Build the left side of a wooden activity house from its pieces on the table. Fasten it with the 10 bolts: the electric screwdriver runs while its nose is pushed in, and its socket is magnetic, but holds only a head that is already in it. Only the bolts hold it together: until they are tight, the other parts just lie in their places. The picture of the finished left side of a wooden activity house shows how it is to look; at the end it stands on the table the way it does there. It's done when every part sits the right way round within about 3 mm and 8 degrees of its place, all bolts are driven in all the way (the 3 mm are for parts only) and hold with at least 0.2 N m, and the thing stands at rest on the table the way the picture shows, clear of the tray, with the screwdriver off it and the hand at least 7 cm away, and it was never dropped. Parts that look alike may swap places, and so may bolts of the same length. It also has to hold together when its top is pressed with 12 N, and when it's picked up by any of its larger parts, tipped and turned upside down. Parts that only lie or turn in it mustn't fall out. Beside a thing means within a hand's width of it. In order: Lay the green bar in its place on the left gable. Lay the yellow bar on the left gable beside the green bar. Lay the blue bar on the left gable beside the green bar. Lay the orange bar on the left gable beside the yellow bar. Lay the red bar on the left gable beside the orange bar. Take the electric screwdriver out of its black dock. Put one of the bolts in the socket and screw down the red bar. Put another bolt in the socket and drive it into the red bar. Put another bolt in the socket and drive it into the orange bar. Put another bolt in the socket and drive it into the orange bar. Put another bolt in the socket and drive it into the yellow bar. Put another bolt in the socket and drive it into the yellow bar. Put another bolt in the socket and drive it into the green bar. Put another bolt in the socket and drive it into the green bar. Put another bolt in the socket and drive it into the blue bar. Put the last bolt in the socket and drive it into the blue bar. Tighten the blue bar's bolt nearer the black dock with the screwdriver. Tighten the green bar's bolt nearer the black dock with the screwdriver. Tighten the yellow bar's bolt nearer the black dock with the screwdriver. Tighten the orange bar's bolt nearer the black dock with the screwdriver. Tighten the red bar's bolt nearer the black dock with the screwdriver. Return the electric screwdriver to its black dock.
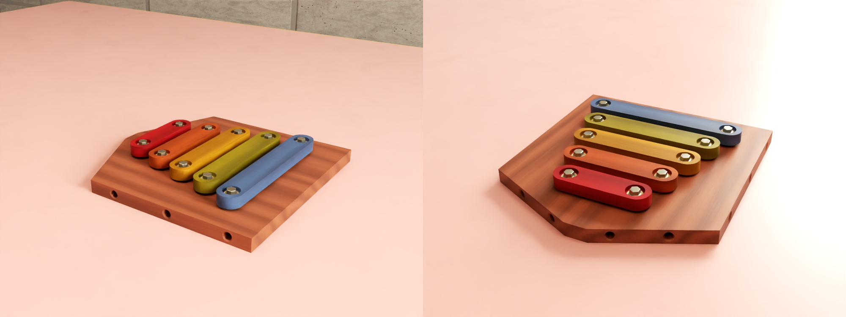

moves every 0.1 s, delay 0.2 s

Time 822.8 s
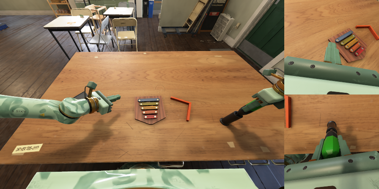C552 R617594300499600502598500519034e635537229 L467600323559550563573500431000e372539272

R500504500
hold
hold
R500499500
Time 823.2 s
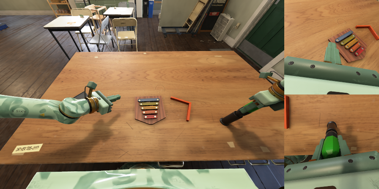C552 R618597300499600502598500519034e635537229 L467600323559550563573500431000e372539272

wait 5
R500500500500500500524
hold
hold
hold
R500498499
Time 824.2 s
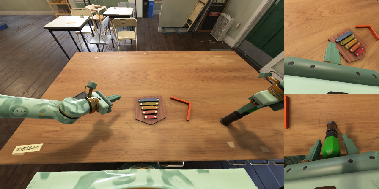C552 R618597300499600502598500519058e636537229 L467600323560550563573500431000e372539272

R500493499
R500485499
R500473500
R500464500
R500460500
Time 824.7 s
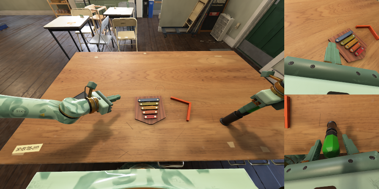C552 R618594300499600502598500519058e635537228 L467600323560550563573500431000e372539272

R500462499
R500470500
R500479500
R500490500
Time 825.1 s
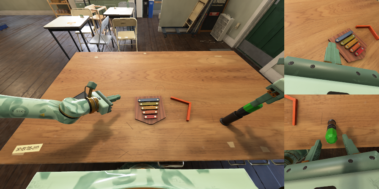C552 R618579300499600502598500519058e636535229 L467600323560550563573500431000e372539272

hold
hold
hold
hold
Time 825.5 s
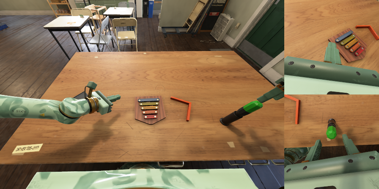C552 R618574300499600502598500519058e636535230 L467600323559550563573500431000e372539272

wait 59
L499499500500500500540
L499499500500500500540
L500500500500500500537
hold
hold
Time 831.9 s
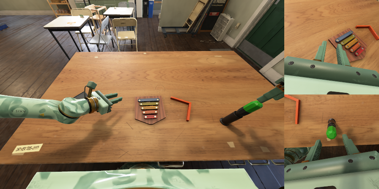C552 R618574300499600502598500519058e636535230 L467600323560550563573500431040e372539272

hold
hold
hold
hold
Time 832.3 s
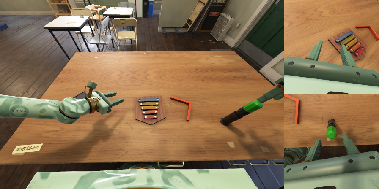C552 R618574300499600502598500519058e636535230 L467600323560550563573500431050e372539272

hold
hold
hold
hold
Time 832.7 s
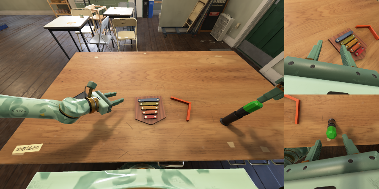C552 R618574300499600502598500519058e636535230 L467600323560550563573500431050e372539272

done
